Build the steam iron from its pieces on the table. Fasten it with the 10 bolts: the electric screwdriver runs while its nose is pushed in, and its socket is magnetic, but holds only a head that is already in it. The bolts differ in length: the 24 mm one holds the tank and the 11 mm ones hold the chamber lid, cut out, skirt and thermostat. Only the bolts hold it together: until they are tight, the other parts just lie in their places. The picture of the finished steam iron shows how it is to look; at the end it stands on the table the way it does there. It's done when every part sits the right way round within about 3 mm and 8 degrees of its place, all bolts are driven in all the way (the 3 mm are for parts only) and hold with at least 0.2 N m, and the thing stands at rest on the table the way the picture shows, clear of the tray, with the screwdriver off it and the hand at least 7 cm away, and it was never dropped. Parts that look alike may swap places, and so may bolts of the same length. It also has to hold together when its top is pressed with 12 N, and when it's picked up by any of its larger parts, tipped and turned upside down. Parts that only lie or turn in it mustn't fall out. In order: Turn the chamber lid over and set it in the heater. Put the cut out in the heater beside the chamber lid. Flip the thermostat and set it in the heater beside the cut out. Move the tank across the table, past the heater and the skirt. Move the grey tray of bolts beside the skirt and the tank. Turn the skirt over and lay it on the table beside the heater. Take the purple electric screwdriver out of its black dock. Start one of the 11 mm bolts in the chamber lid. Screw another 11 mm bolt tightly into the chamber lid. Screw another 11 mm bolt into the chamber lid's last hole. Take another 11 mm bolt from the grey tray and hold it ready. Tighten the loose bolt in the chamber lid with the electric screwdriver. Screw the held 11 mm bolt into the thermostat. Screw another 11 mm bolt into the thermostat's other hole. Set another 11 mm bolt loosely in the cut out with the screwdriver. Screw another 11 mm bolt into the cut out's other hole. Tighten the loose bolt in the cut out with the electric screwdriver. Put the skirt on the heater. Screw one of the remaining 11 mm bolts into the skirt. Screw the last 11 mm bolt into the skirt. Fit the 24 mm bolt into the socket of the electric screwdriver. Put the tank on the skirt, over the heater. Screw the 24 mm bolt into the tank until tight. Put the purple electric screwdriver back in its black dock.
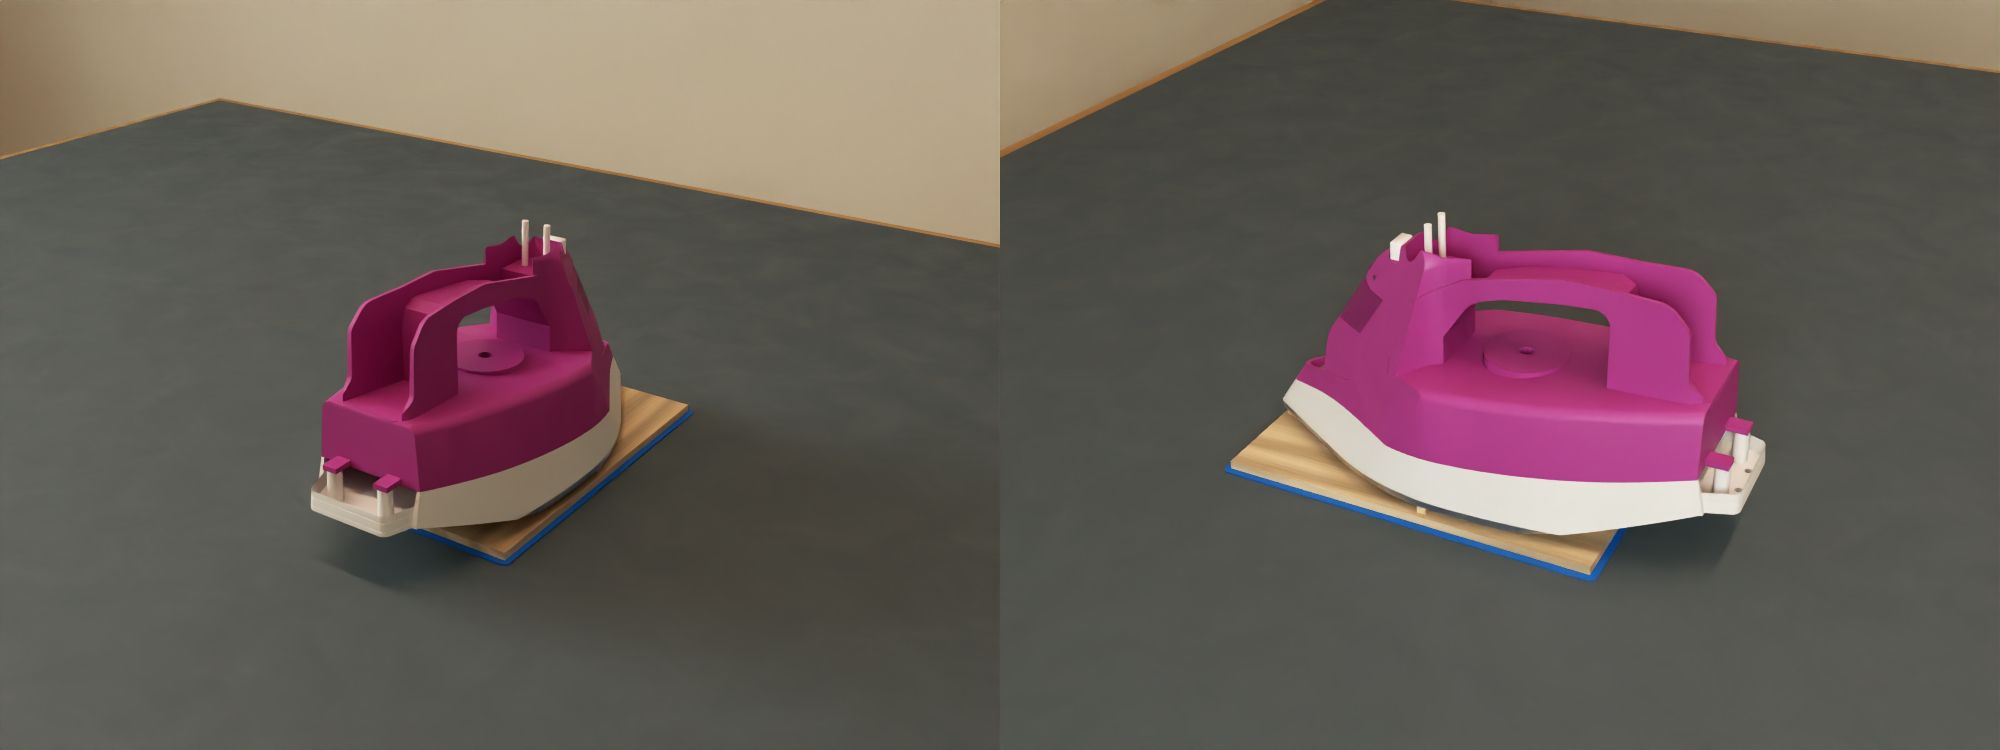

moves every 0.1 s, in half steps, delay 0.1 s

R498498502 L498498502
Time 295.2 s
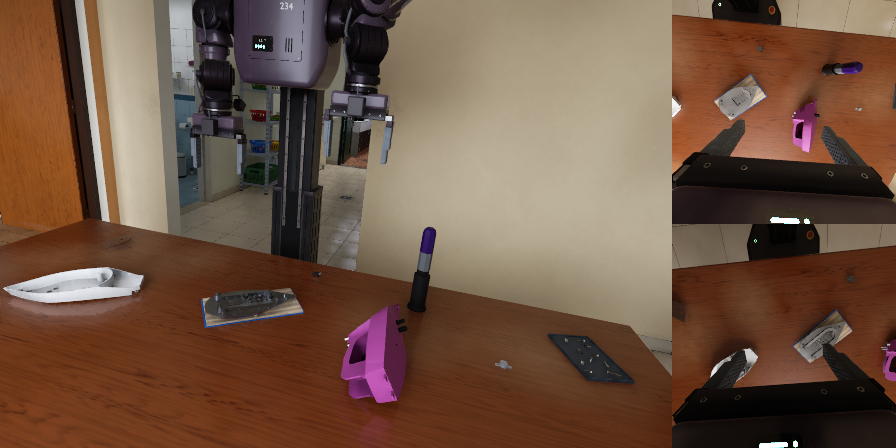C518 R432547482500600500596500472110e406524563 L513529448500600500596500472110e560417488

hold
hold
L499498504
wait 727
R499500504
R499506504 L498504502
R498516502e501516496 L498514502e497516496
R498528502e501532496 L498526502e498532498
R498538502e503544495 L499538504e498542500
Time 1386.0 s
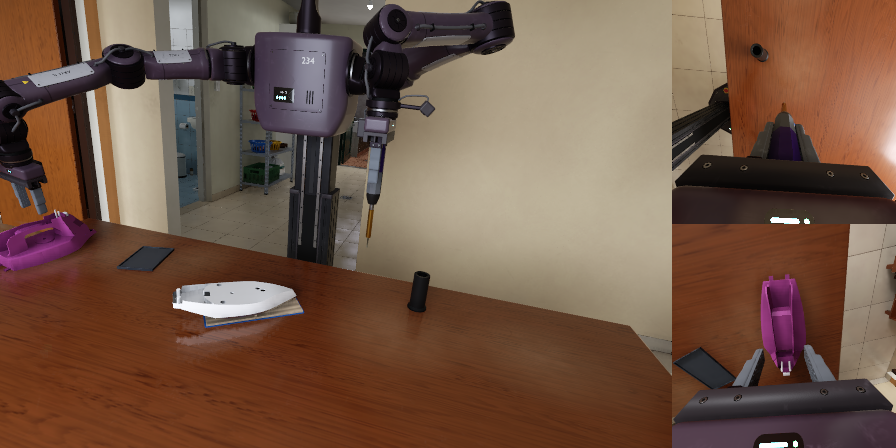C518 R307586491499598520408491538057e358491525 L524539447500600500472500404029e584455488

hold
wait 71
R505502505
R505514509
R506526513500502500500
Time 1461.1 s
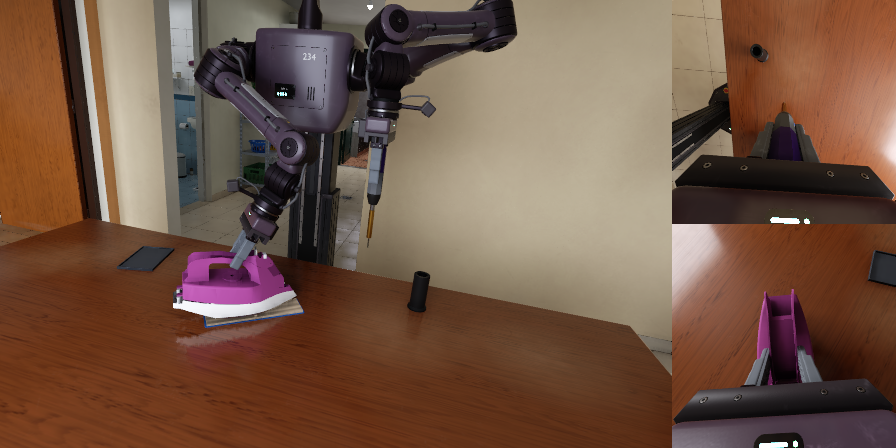C518 R450591444453587483463499593036e431491490 L525539447500600500472500404029e584453488

hold
hold
hold
hold
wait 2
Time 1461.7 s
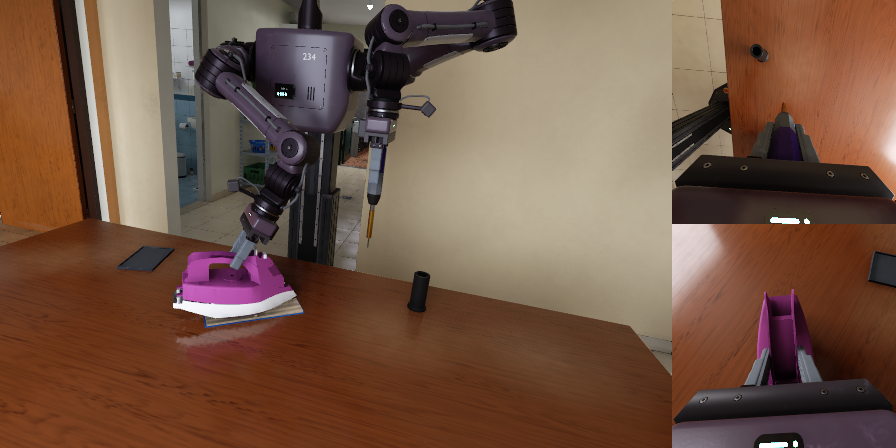C518 R450591444453586482463499593036e432491490 L525539447500600500472500404029e584453488

hold
hold
hold
hold
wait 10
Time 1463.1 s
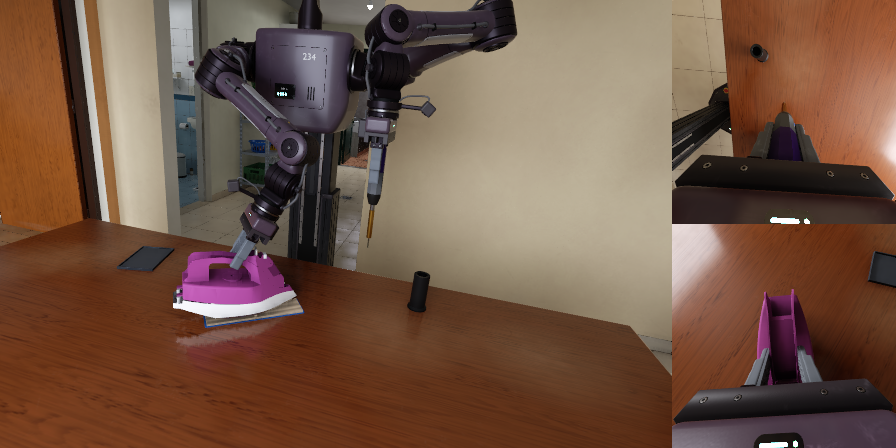C518 R450591444453586482463499593036e432491490 L525539447500600500472500404029e584453488

hold
hold
hold
hold
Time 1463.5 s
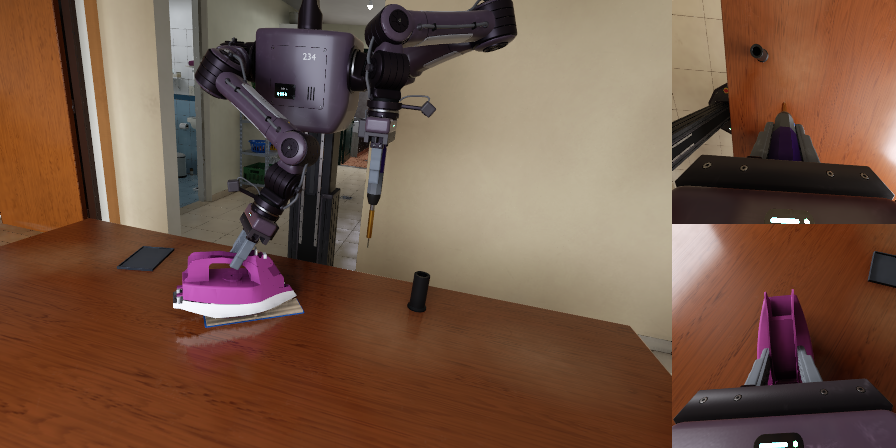C518 R450591444453586482463499593036e432491490 L525539447500600500472500404029e584453488

hold
hold
hold
hold
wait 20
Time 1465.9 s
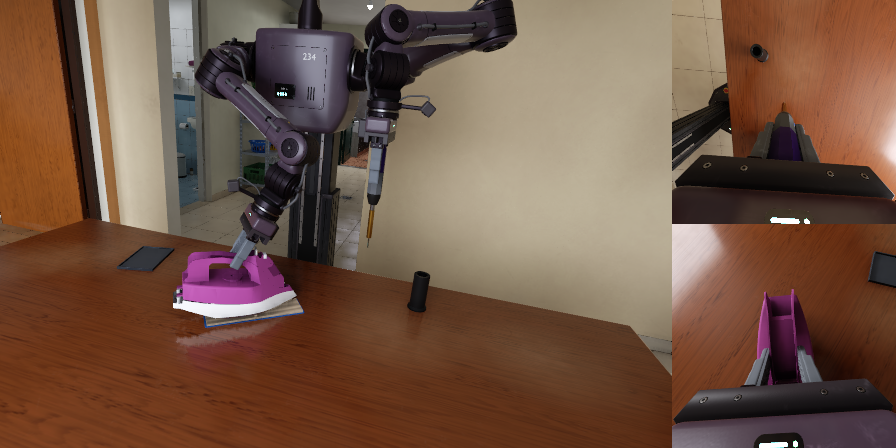C518 R450591444453586482463499593036e432491490 L525539447500600500472500404029e584453488

hold
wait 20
R503502504500502502500
hold
hold
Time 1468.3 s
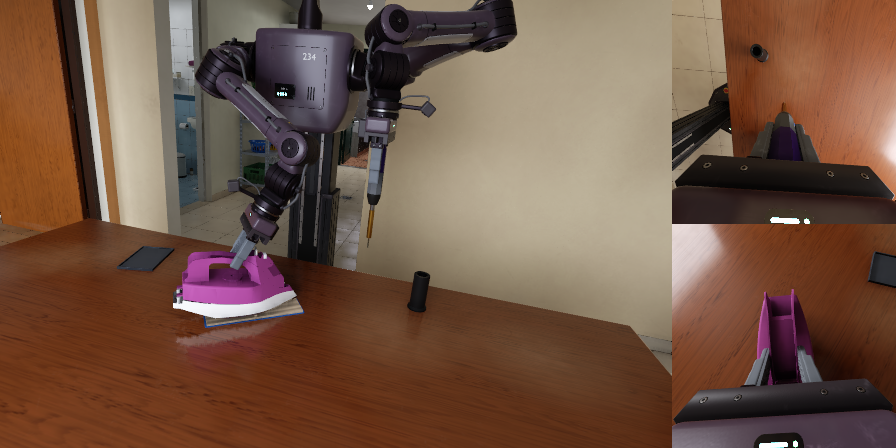C518 R450591443453586483463499593036e432491490 L525539447500600500472500404029e584453488

hold
hold
hold
hold
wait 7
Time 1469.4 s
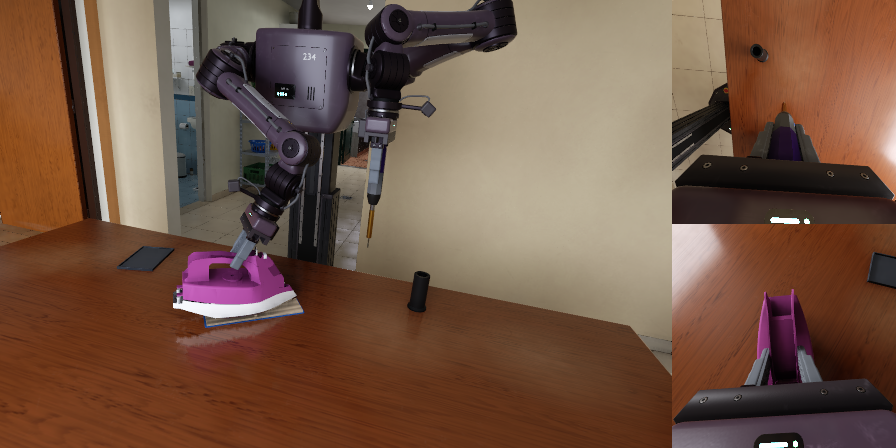C518 R450591443452586483463498593036e432491490 L525539447500600500472500404029e584453487

hold
hold
hold
hold
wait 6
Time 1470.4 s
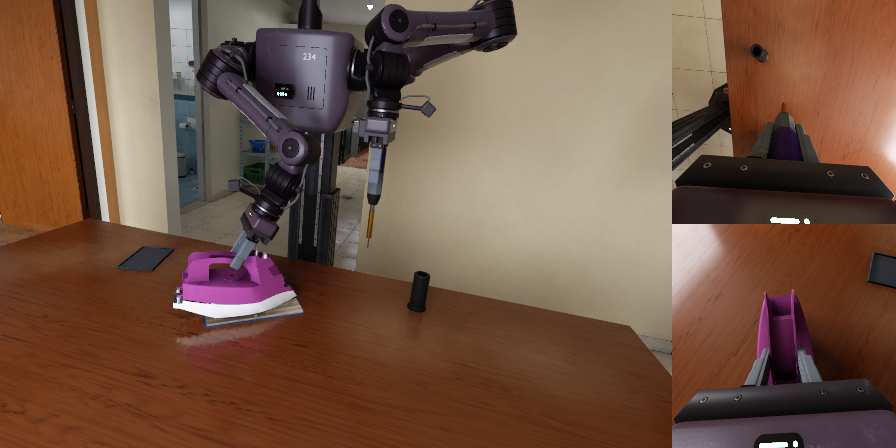C518 R450591443452586483463498593036e432491490 L525539447500600500472500404029e584453487

hold
hold
hold
hold
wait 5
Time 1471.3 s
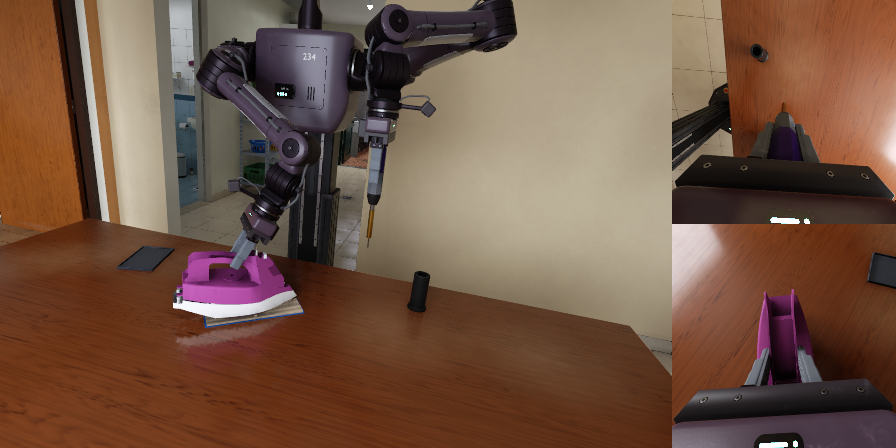C518 R450591443452586483463498593036e432491490 L525539447500600500472500404029e584453487

hold
hold
hold
hold
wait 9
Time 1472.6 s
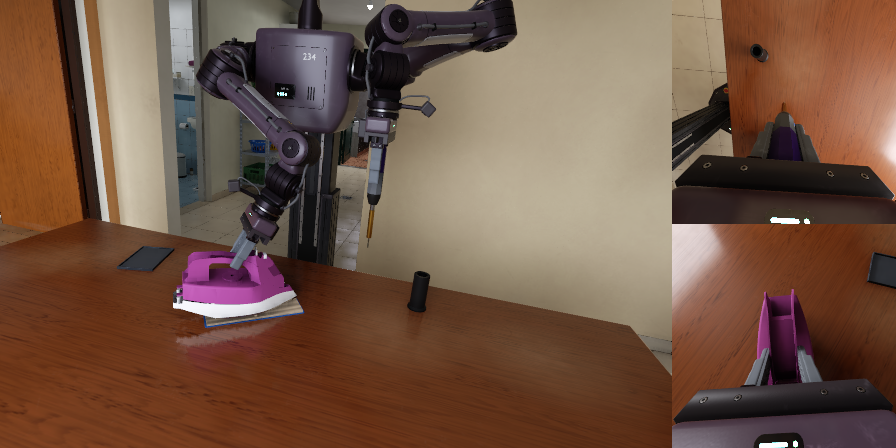C518 R450591443452586483463498593036e432491490 L525539447500600500472500404029e584453487

hold
hold
hold
hold
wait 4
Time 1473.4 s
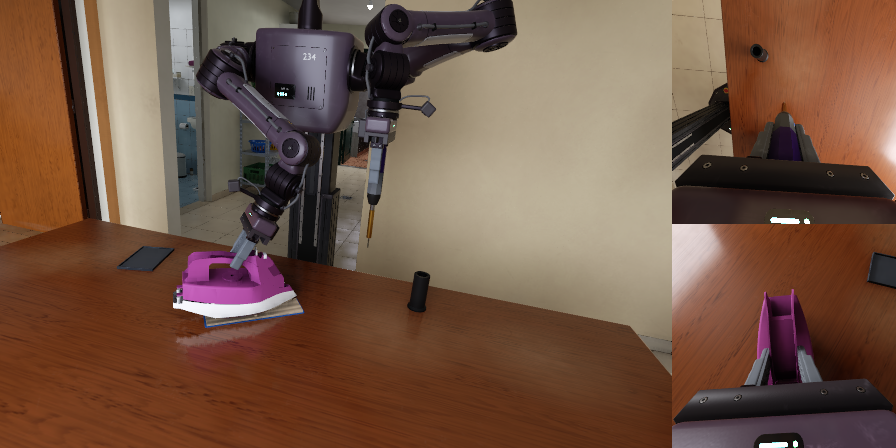C518 R450591443452586483463498593036e432491490 L525539447500600500472500404029e584453487

hold
hold
hold
hold
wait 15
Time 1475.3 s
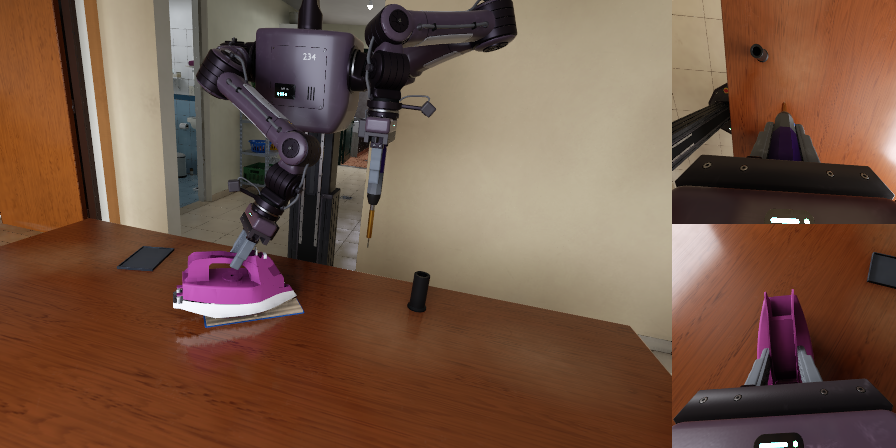C518 R450591443452586483463498593036e432491490 L525539447500600500472500404029e584453487

hold
hold
hold
hold
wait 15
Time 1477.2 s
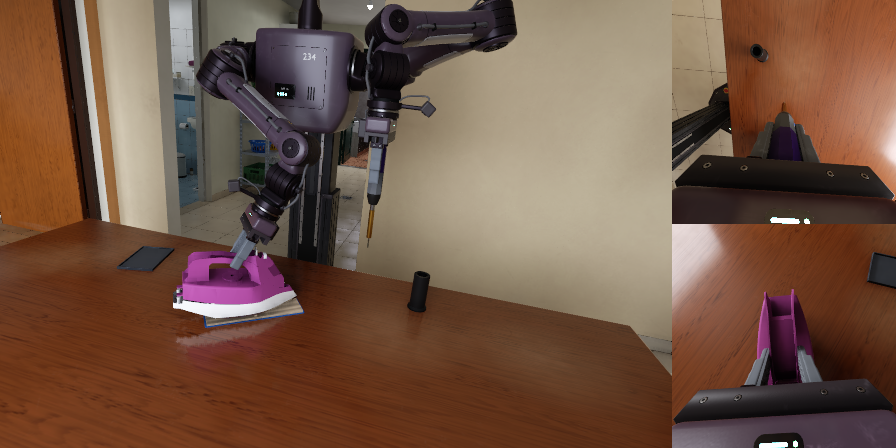C518 R450591443452586483463498593036e432491490 L525539447500600500472500404029e584453487

hold
hold
hold
hold
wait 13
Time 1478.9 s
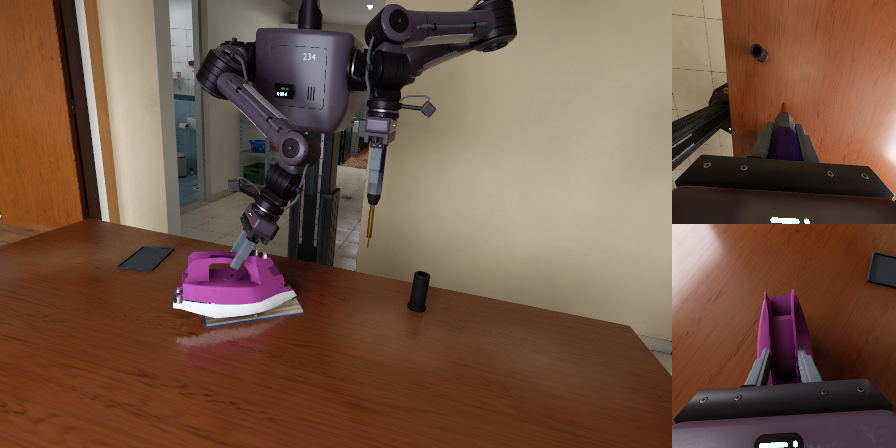C518 R450591443452586483463498593036e432491490 L525539447500600500472500404029e584453487

hold
hold
hold
hold
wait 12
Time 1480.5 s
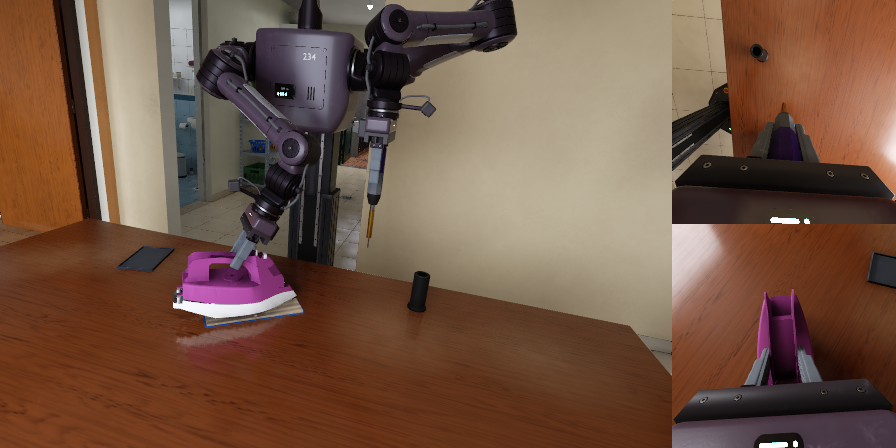C518 R450591443452586483463498593036e432492490 L525539447500600500472500404029e584453487

hold
hold
hold
hold
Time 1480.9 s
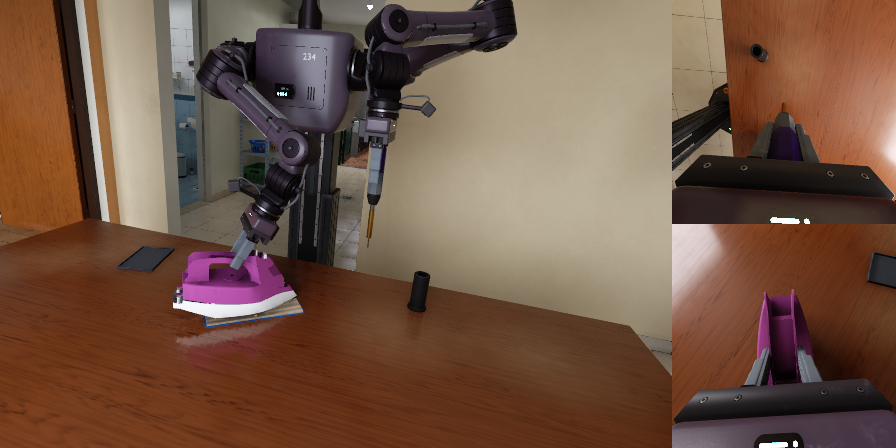C518 R450591443452586483463498593036e432492490 L525539447500600500472500404029e584453487

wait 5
R501504506498500500516
hold
hold
R503502504
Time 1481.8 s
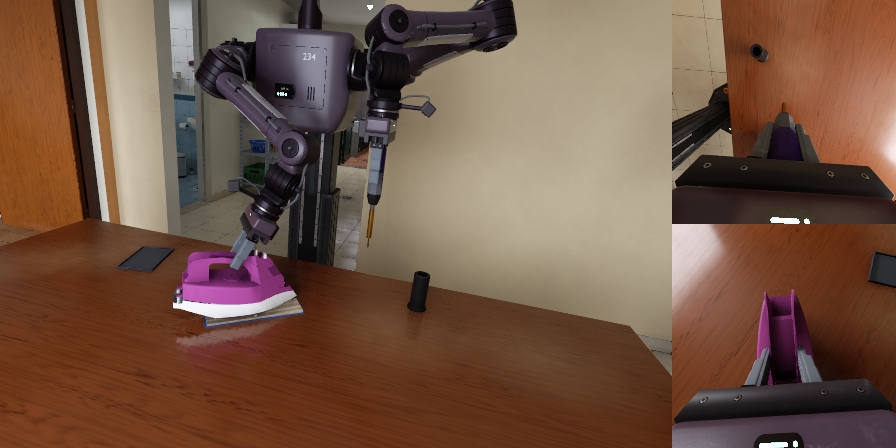C518 R450591444453586482463499593036e432491490 L525539447500600500472500404029e584453487

hold
hold
R497496504502502498500
R497490504506502483500
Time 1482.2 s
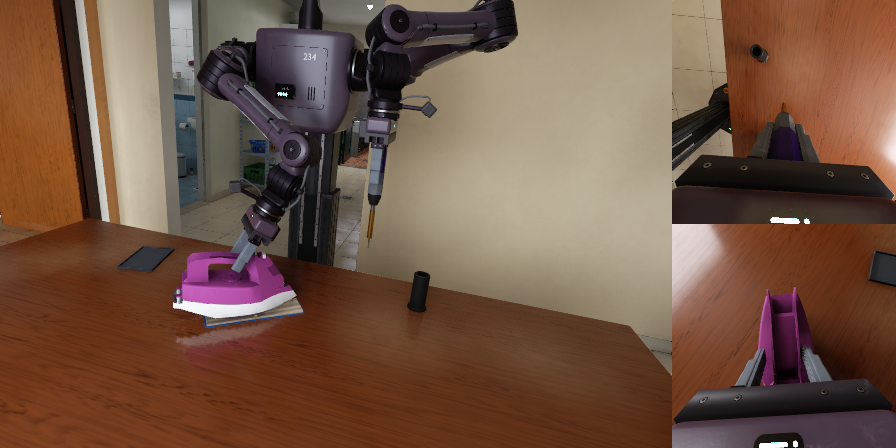C518 R451592444452586482463499593052e433492490 L525539447500600500472500404029e584453488

R497484504512500468500e430470491
R494476503515500462500
R496470503515500460500
R500460502513500462500
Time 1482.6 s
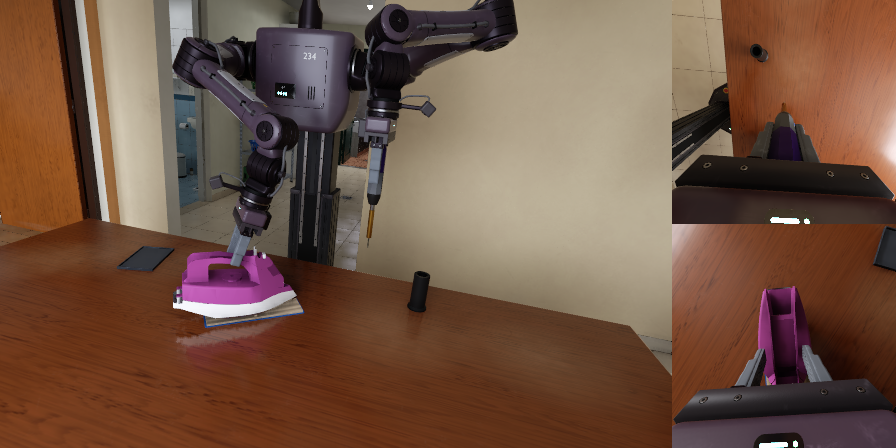C518 R450588444473596491464499593052e419486489 L525539447500600500472500404029e584453487

R501452504512500466500e437470508
R501456504510500472500
R499472506503500479507e463478509
R494496517488496483500 Le496506499
